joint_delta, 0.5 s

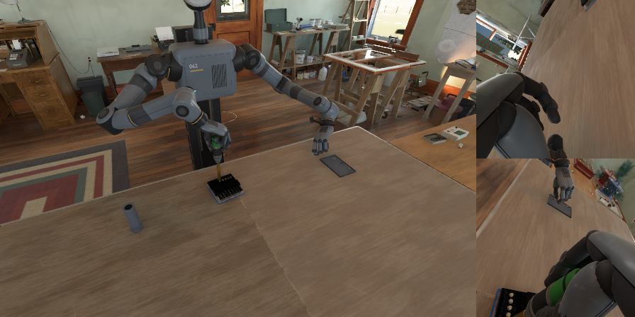R joints 29 54 -30 133 76 -74 -10, 443 -73 203, -1 1 -100, 25 97 1, 26, tips 17 17 124, 24 58 125, 6 61 124, -14 43 56. L joints -13 50 10 106 88 -56 -72, 499 412 60, 37 -1 -93, -49 85 -21, 5, tips 17 -31 107, 25 -61 109, 6 -44 75, -13 -41 66. Torso joints 646. Base. Camera 1181 -288 722, -74 30 -60, 38 92 -2

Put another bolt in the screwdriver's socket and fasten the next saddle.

R501501501501504498496485t501529492i500489496m500483491r500500500 L652564427260513393578499t500500500i500501500m500500500r500500499 B500500500
